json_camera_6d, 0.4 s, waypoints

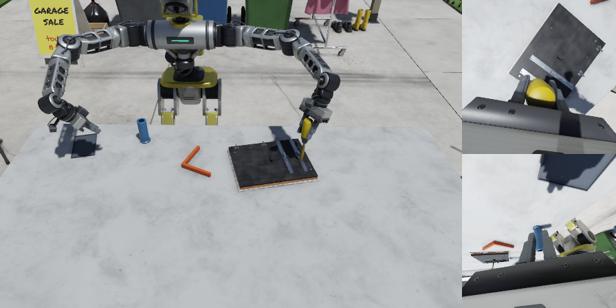R -536 -99 1379, 44 37 81, -63 -52 58, 14. L 279 -79 1311, -31 84 45, -57 -55 62, 37. Base. Camera 978, 0 -75 -66
{"right": {"position": [-0.536, -0.099, 1.379], "rotation": [-0.635, 0.772, -0.005, -0.631, -0.515, 0.580], "gripper": 0.014}, "left": {"position": [0.279, -0.079, 1.311], "rotation": [-0.765, 0.066, -0.641, -0.566, -0.545, 0.619], "gripper": 0.037}, "base": [0.000, 0.000, 0.000]}

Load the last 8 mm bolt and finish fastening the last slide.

{"right": {"position": [-0.536, -0.099, 1.379], "rotation": [-0.635, 0.772, -0.006, -0.631, -0.515, 0.580], "gripper": 0.014}, "left": {"position": [0.278, -0.077, 1.310], "rotation": [-0.765, 0.066, -0.641, -0.566, -0.545, 0.619], "gripper": 0.027}, "base": [0.000, 0.000, 0.000]}
